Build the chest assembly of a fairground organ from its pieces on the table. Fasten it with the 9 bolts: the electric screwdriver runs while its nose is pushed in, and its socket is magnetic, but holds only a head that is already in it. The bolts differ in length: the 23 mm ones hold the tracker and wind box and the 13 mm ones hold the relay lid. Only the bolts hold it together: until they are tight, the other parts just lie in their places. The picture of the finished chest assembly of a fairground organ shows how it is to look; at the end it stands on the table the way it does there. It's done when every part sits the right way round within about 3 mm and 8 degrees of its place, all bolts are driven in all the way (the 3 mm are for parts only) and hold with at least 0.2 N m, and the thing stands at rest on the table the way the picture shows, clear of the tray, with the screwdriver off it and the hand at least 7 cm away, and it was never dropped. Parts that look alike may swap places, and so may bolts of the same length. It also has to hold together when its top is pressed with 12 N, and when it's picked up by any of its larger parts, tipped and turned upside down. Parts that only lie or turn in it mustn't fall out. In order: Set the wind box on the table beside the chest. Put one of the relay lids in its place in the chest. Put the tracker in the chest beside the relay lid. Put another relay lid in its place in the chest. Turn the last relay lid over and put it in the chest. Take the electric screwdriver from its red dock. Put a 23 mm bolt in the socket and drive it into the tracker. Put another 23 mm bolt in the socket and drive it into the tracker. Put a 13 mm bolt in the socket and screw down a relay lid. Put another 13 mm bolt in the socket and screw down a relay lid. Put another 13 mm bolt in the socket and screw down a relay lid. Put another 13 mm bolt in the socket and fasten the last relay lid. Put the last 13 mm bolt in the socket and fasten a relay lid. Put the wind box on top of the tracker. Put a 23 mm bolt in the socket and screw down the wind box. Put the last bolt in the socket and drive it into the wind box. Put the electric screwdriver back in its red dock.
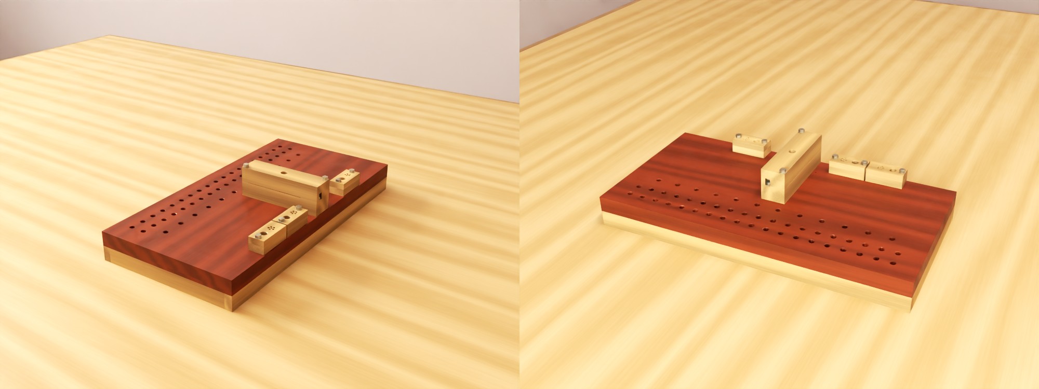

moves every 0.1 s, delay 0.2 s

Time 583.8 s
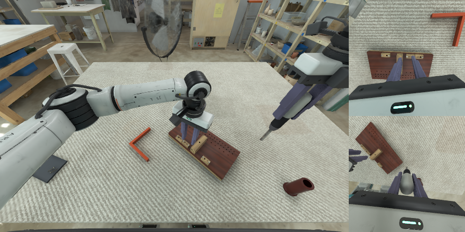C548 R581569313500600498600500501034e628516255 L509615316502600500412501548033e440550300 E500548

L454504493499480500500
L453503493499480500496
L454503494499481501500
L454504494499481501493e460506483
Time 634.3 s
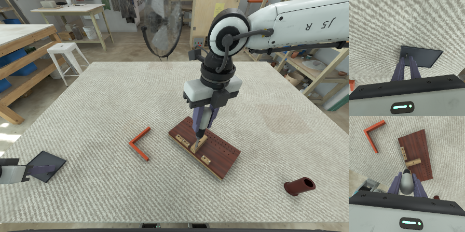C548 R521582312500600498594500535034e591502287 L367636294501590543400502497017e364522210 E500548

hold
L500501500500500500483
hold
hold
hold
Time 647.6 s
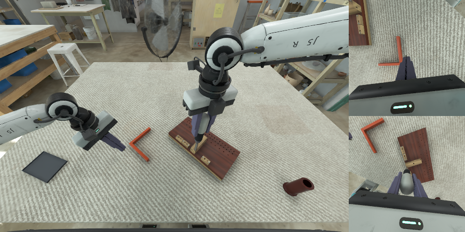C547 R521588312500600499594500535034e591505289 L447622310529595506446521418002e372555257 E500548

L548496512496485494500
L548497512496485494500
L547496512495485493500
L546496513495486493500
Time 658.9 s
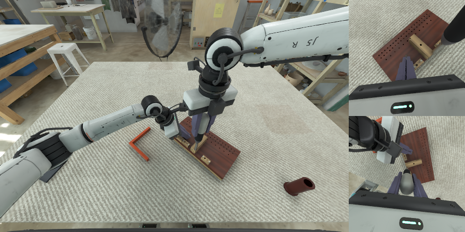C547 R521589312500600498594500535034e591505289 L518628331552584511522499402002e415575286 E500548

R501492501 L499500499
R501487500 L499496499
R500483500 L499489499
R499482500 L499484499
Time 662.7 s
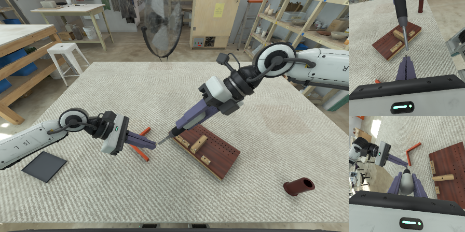C548 R505579310437577494571562534034e615524278 L481611308573568507511498401002e374566253 E500548

R495504502
R496504502e496497503 L499499500
R497503501
R497501500
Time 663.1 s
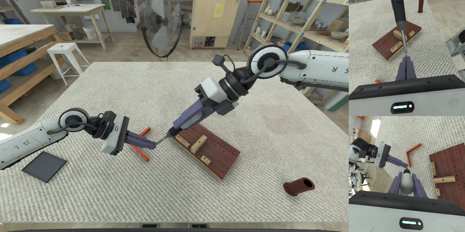C548 R503581311437577493571562534034e613524280 L481611308573568507511498401002e374566253 E500548

R498501499
hold
hold
hold
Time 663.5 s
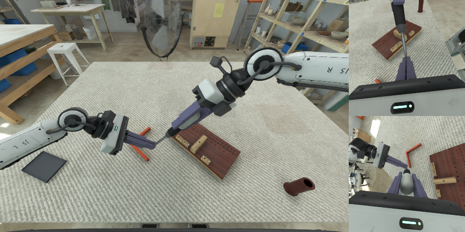C548 R502582312437577494571561534034e612523281 L481611308573568507511498401002e374566253 E500548

hold
hold
hold
hold
R499499499
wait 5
R499500500
hold
hold
L501499500
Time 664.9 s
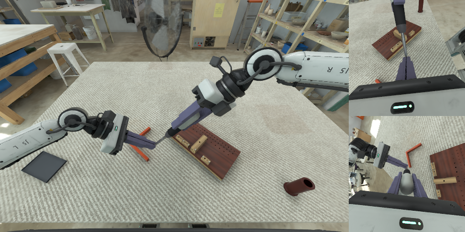C548 R502581311437577494571561534034e612523281 L481611308573568507511498401002e374566253 E500548

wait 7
R498501500
R497503500
R496504500
R495505499
R495505499
R496504499
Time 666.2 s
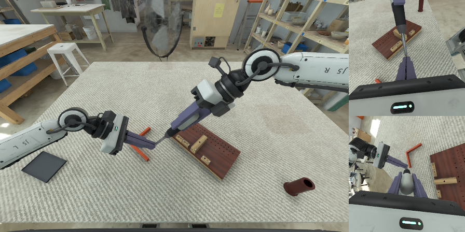C548 R501582312437577493571561534034e611523281 L481611308572569507511498401002e374566253 E500548

hold
R498501500
R500499500
R501498500
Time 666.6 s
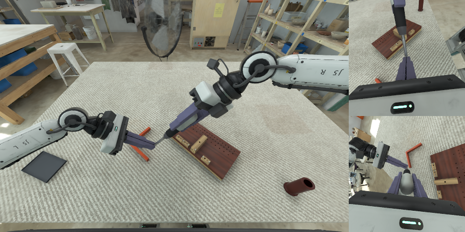C548 R500583311437577493571561534034e611524282 L480611308572569506511498401001e374566253 E500548

R501498500
R501498500
hold
hold
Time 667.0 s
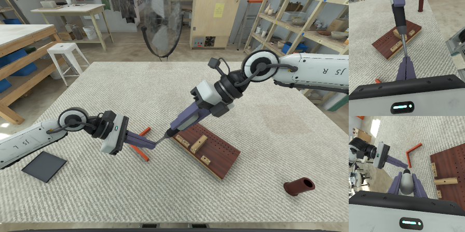C548 R501582312437577493571562534034e611524281 L481611308573568507511498401001e374566253 E500548

hold
hold
hold
hold
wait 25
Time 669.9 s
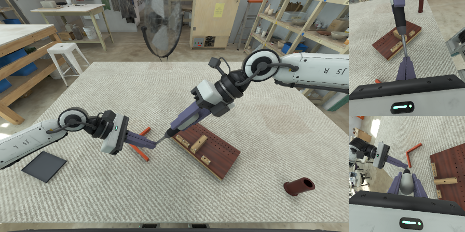C548 R501582312437577493571562534034e611524281 L481610308573568507511498401000e374566253 E500548

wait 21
L501500500500500499516
hold
L500500500500500500500
hold
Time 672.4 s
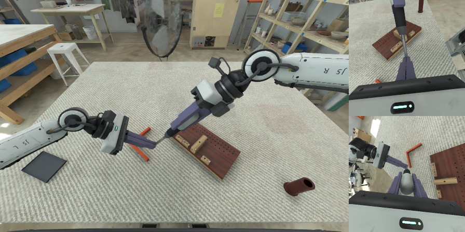C548 R501582312437577493571562534034e611524281 L481610308573568507511498401000e374566253 E500548

hold
hold
L499500500
R501498500 L498499500
R502497500 L495496500
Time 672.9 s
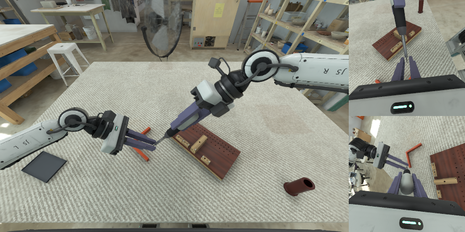C548 R501582312437577493571562534034e611524281 L481610308573568507511498401016e374566253 E500548

R503495500 L491492499
R505494501500500499500 L488489499
R509494503500500496500 L485486499
R516494508501500491500 L484485498
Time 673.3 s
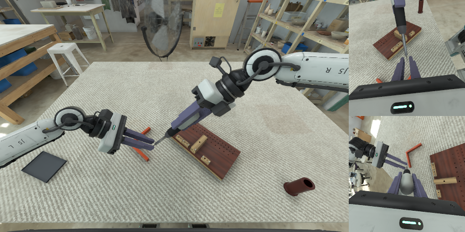C548 R502581312436577493571562534034e612523281 L479609308573568507511498401016e373564252 E500548

R524494514501500485500 L486486498
R532495520501500479500 L489489499
R539495524502500474500 L493494500
R541496525503500472500 L496497500
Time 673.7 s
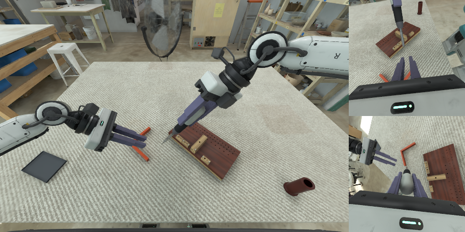C547 R509579315448585494579551534034e610518281 L473602307573568507511498401016e370559249 E500548

R539497524502500474500
R533500520502501478500e476481508 L500499500
R523504514502501485500
R514506507501500491500
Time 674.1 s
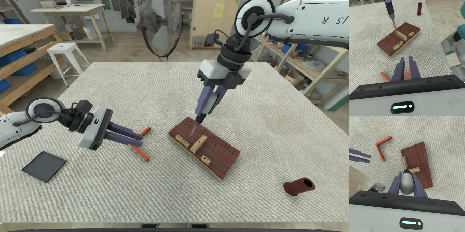C548 R525578326485599497592516535034e599508286 L470601307573568507511498401016e369558247 E500548

R506506503
R502504501
hold
hold
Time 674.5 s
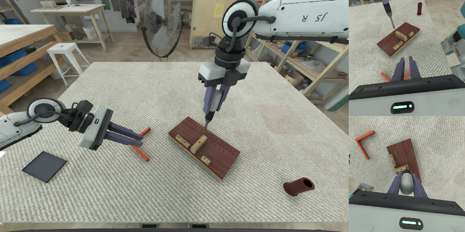C548 R532580330500600498594501535034e595506287 L471601307573568507511498401016e369558248 E500548

hold
hold
hold
hold
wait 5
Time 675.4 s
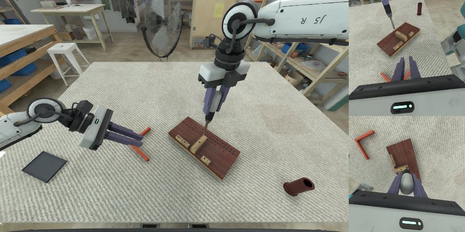C548 R532581330500600498594501535034e595506287 L471601307573568507511498401016e369558248 E500548

R500500500500500499500
hold
hold
hold
hold
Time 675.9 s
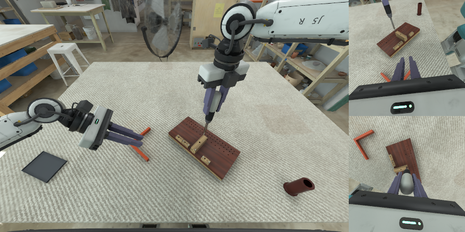C548 R532581330501600498594500535034e594506288 L471601307573568507511498401016e369558248 E500548

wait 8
R500501500
R500503500
R500504499
R500503499
R500503500
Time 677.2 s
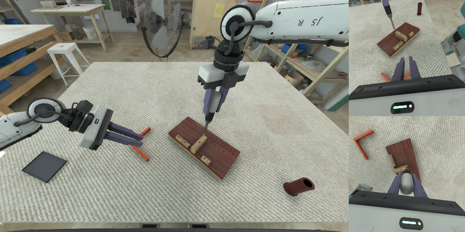C548 R532582330501600498594500535034e594506288 L471601307573568507511498401016e369558248 E500548

R500502500
R500502500
R500501500
hold
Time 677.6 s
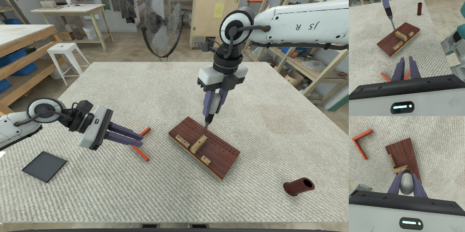C548 R532584330501600498594500535034e594507288 L471601307573568507511498401016e369558248 E500548

hold
R500499500
hold
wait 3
L501500500500500500503
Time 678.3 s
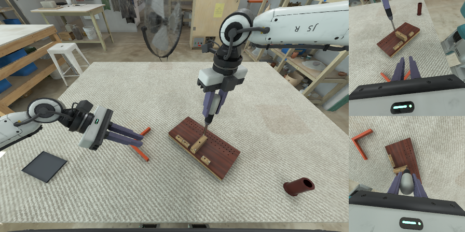C548 R532584330501600498594500535034e594507288 L471601307573568507511498401016e369558248 E500548

R500500500 L505501502
R500502500 L511503505500499500491
R500505500 L522505509
R500507500 L531507513500498500487
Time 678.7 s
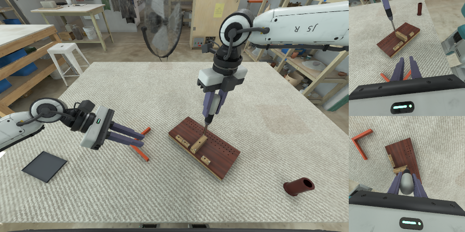C548 R532585330501600498594500535034e594507288 L472601308573568507511498401019e369559248 E500548

R501507500 L536509515500498500500
R501506499 L537509517500498500500
R500506499 L538508517501497500500
R500506500500500500500 L539508516
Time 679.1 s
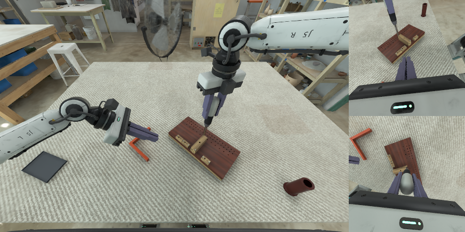C547 R532587330501600498594500535034e595509289 L486605314573568508513497401003e377566258 E500548

L538509516500498499500
L538509517500497499500
L538508518501497500500
L539508517501497500500
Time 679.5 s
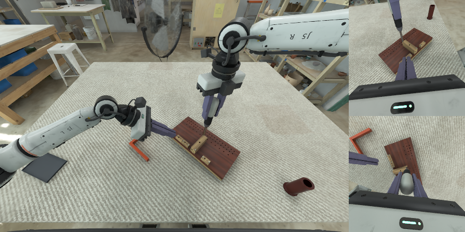C547 R532588330501600498594500535034e595509289 L503609321573567510516497401003e389573270 E500548

L537509515
L533511513500498500500
L523515510500498500500
L514519506
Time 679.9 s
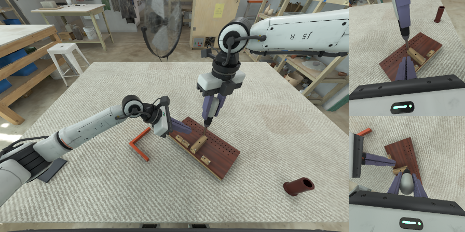C547 R532588330500600499594500535034e595509289 L519612329573567513519498402003e404577279 E500548

L505521504
L501521502
R501504500 L500518501
L500514500
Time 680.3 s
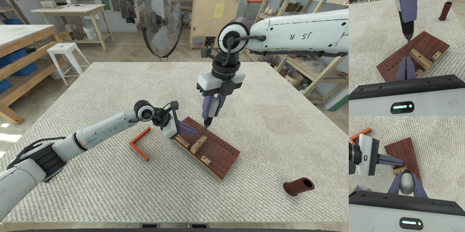C547 R532588330501600499594500535034e595509289 L525621331573567514521498402003e411580280 E500548

L500509500
L500506500
L500505500
L500505501
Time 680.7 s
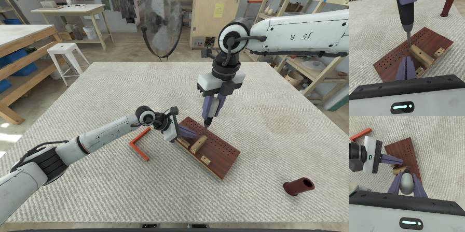C547 R532588330500600499594500535034e595509289 L525626331573567514521498402003e412583279 E500548

L500504501
L500504500
hold
L499504500
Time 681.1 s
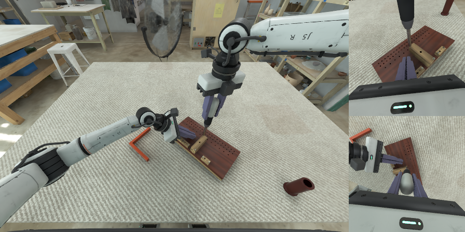C547 R532588330500600499594500535034e595509289 L525628331573567514521498402003e412583278 E500548

hold
hold
hold
hold
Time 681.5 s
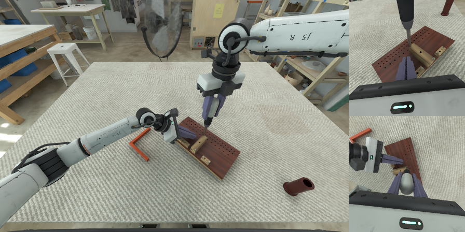C547 R532588330500600499594500535034e595509289 L525628331573566514521498402003e412584278 E500548

hold
hold
hold
hold
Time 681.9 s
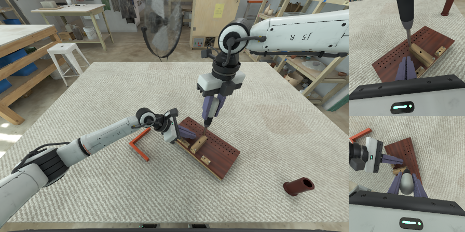C547 R532588330500600499594500535034e595509289 L525628331573566514521498402003e412584278 E500548

hold
hold
R500504500
R500505500
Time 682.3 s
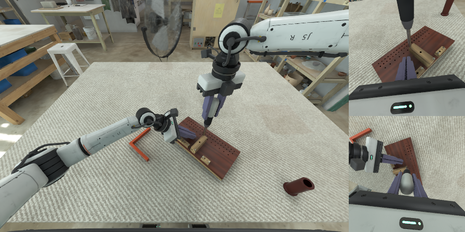C547 R532588330500600499594500535034e595509289 L525628331573566514521498402003e412584278 E500548

hold
hold
hold
hold
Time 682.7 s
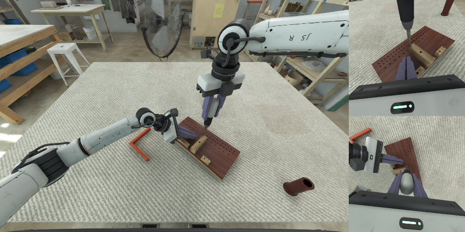C547 R532588330501600499594500535034e595509289 L525628331573566514521498402003e412584278 E500548

hold
R500504500
R500505500
hold
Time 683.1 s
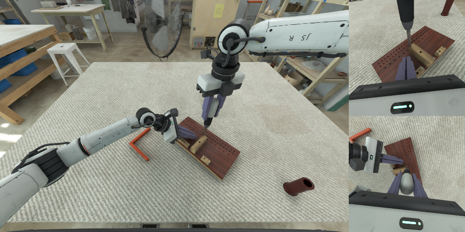C547 R532589330501600499594500535034e595509289 L525628331573566514521498402003e412584278 E500548

R500504501
hold
R501504500
hold
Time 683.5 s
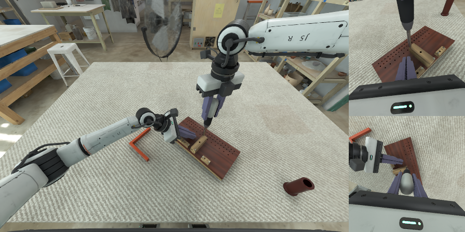C547 R532589330501600498594500535034e594509289 L525628331573566514521498402003e412584278 E500548

hold
R500504500
hold
hold
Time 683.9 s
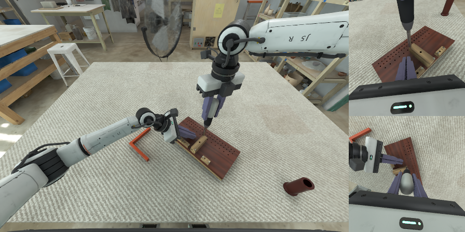C547 R532589330501600499594500535034e595509289 L525628331573566514521498402003e412584278 E500548

hold
R500505501
hold
hold
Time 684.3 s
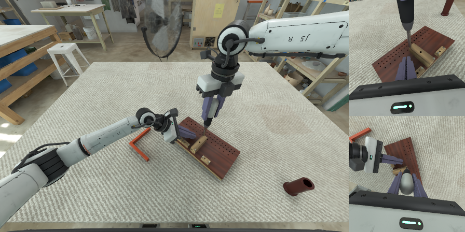C547 R532589330501600499594500535034e595509289 L525628331573566514521498402003e412584278 E500548

R500504500
hold
hold
hold
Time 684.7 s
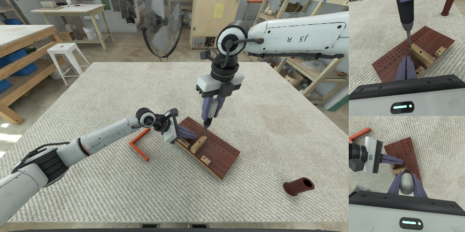C547 R532589330501600499594500535034e594510289 L525628331573566514521498402003e412584278 E500548

hold
hold
hold
R500504500
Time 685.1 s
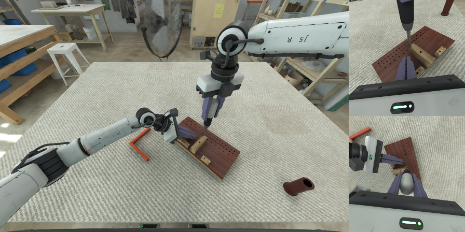C547 R532589330501600499593500536034e594510289 L525628331573566514521498402003e412584278 E500548

hold
hold
hold
R501505500
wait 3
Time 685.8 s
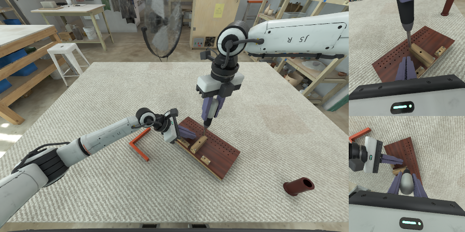C547 R532589330501600499594500535034e595510289 L525628331573566514521498402003e412584278 E500548

hold
hold
hold
hold
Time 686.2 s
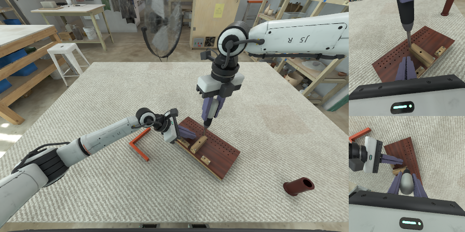C547 R532589330501600499594500535034e595510289 L525628331573566514521498402003e412584278 E500548

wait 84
R500504500500499500500
R500502500
R500500500500498500500
R500498501
R500495501500498500500
R500489501
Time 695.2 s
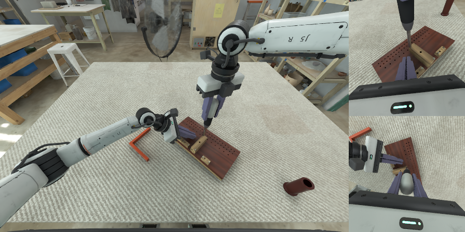C547 R532589330501600499593500537034e595509289 L525628331573566514521498402003e412584278 E500548

R500482501500499500500
R501482500
R505484500500498500500 L499502500
R514486500500495500500 L499499499
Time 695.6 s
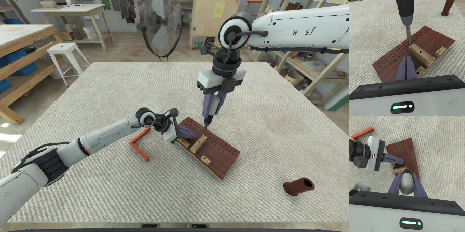C547 R532585330501600499592500539034e595508289 L525627331573566514521498402003e412584278 E500548

R524490499500492500500 L499494499
R534494498500488500500e523501484 L499488500
R540496498500486500500 L497484501500500501500
R543497495499485500500 L490484502500500503500
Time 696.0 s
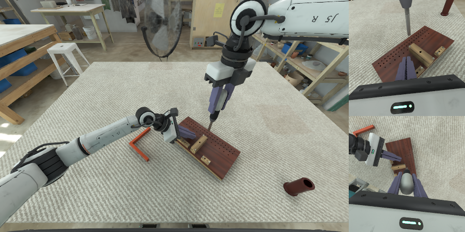C548 R538579330501600499589500545034e599507285 L525626331573567514521498402003e412583278 E500548

R544498492500484499500 L481483504499500505500
R543499488500484500500 L469486506498500507500
R542498484500485500500 L461486506498500509518
R541497480500486499500e527508469 L457487507498500511500
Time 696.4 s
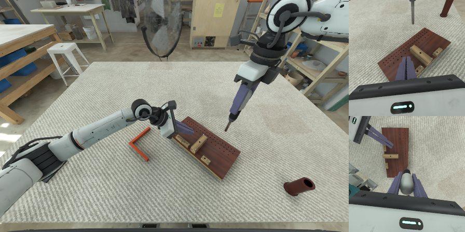C548 R556578328501600499576500565034e612509276 L520619332570570514521498402003e409579280 E500548

R539497476499486499500 L455487507498500512540
R536498473499487500500 L453487507498501512535
R535499472499487500500 L452487506498501512525
R534498470500488499500 L451486507498500512500
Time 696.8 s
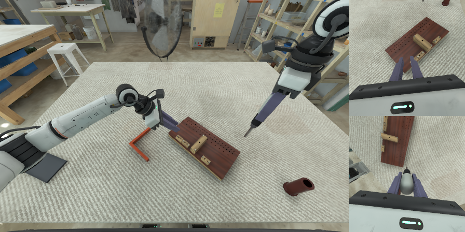C548 R574578320501600500560500580034e624515262 L502614335558580512522499402035e401570282 E500548

R532497468500488499500 L451486508497500511500
R531497466499489500500 L452487509497500511500
R530497465499489500500 L453487508498500512500
R530498464499489500500 L453487508498500512500
